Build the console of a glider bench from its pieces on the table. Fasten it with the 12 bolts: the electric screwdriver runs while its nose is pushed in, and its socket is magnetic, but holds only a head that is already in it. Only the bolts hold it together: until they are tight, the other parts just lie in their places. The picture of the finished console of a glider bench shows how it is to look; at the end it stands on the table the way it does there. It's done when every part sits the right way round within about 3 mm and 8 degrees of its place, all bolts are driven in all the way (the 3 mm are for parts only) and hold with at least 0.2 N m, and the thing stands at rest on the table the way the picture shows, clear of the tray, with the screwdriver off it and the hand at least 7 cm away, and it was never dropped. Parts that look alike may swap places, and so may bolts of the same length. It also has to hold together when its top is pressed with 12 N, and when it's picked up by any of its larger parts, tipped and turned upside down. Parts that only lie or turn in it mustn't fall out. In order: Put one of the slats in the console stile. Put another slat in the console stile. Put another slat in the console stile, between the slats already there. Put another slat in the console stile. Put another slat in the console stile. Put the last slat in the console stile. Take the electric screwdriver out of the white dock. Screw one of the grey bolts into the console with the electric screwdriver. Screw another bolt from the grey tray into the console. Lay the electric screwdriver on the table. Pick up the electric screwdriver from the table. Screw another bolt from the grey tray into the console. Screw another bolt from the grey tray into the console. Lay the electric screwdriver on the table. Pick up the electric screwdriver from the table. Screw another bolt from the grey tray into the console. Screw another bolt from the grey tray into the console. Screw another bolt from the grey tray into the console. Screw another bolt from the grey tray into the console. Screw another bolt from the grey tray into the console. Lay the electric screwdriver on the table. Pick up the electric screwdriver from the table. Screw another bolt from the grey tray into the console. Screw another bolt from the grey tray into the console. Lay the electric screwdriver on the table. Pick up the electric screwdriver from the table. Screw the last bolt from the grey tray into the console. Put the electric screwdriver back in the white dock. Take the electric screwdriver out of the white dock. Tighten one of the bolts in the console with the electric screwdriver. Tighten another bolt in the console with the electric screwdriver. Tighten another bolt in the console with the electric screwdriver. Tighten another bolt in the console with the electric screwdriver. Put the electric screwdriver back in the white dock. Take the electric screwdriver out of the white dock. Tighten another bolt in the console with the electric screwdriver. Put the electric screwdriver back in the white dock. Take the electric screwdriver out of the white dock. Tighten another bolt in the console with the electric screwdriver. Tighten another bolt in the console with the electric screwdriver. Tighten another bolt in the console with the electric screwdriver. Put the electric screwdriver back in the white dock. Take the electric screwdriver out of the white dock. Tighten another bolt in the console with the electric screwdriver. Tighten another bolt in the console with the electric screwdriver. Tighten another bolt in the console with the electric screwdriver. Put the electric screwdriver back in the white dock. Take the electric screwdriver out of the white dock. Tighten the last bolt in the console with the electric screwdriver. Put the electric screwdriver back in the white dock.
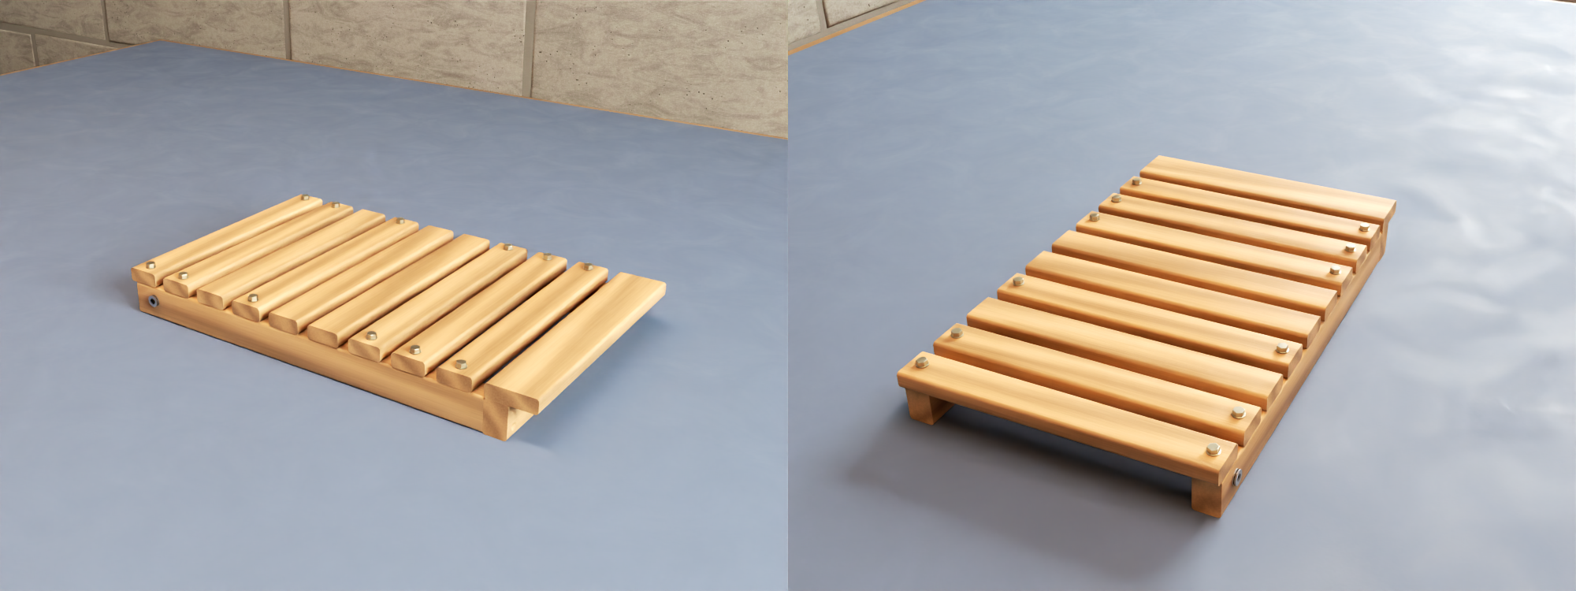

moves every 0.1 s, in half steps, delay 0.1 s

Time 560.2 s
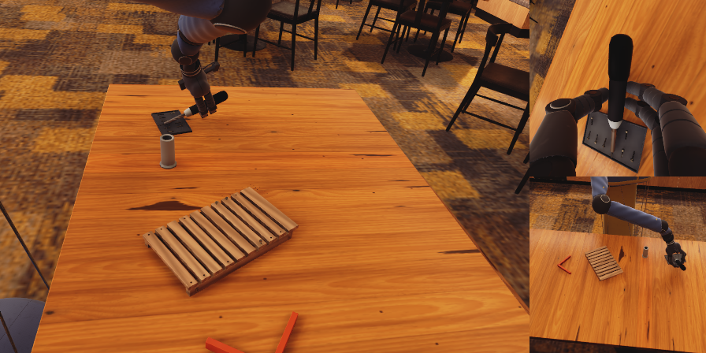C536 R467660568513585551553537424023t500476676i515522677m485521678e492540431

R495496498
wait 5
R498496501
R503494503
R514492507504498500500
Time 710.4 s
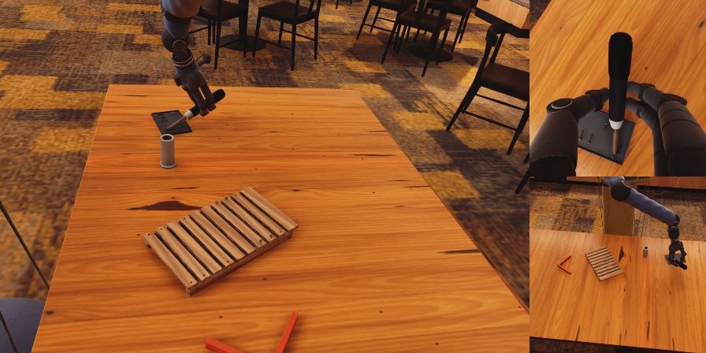C536 R466660567524591534565511425023t500477676i515522678m485522677e484517458

hold
hold
hold
hold
hold
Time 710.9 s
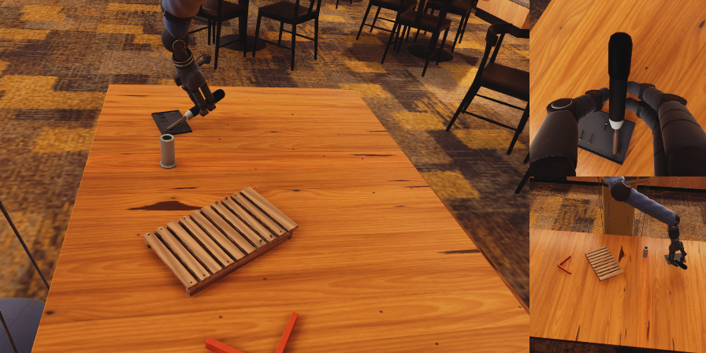C536 R466660567524591534565511425023t500477676i515522678m485522677e484517458

R496496500
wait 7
R498496501
R502494504
R508492509503498501500
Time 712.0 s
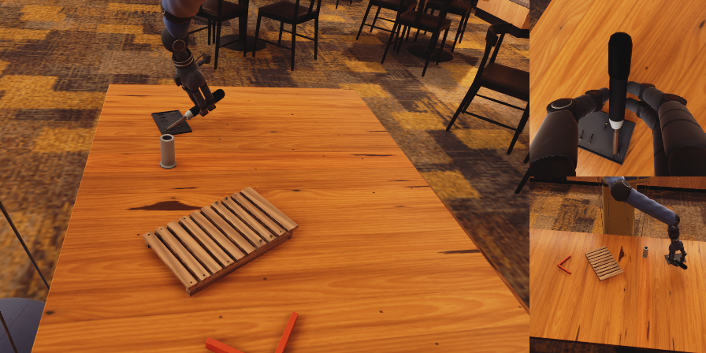C536 R466660567524591534565511425023t500477676i515522678m485522677e484517458

R520490516506496504500
R524488516509496507500
R518488512512494508500
R511490506510494509500
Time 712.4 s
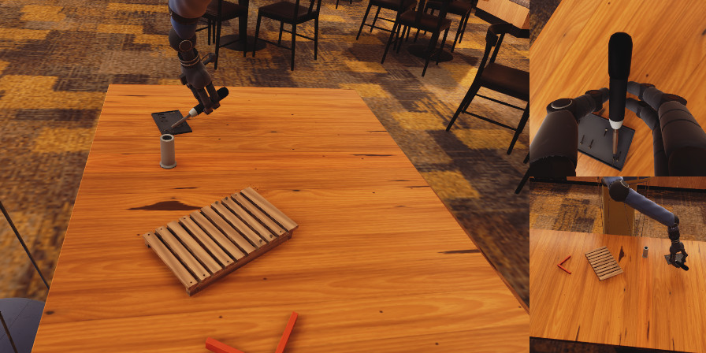C536 R469659570520590538566515427023t500477676i515522678m485522677e486517455

R503492503
hold
R496496502502500499500
hold
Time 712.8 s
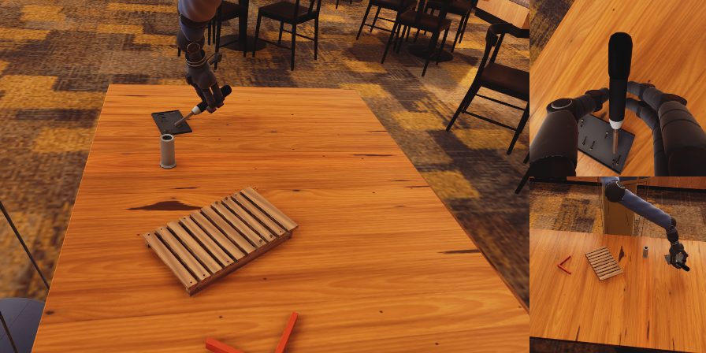C536 R471658571516589542567521429023t500477676i515522678m485522677e488517451

R497496499
hold
hold
hold
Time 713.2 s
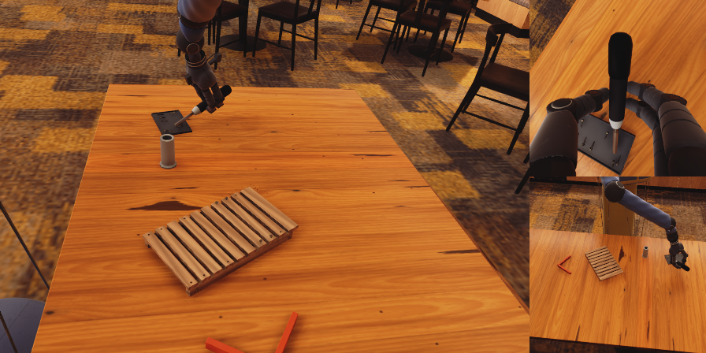C536 R471658571516589543567522429023t500477676i515522678m485522677e489518450

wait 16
R497496497500502500500
R496494484500510500500
R493492473500518500500
R486500473500514500500
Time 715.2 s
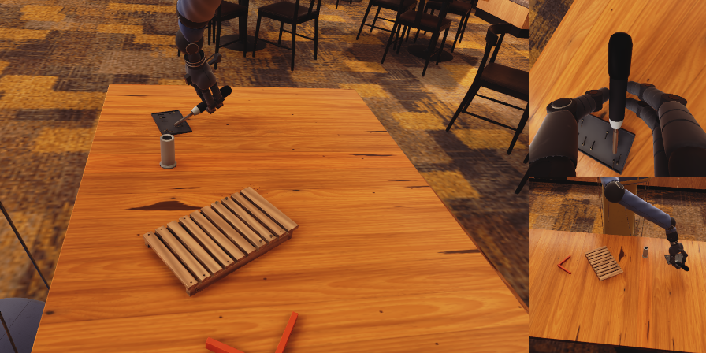C536 R471658570517589542565522427023t500477676i515522678m485522677e489518450

R481508482499506498500
R485506491
hold
hold
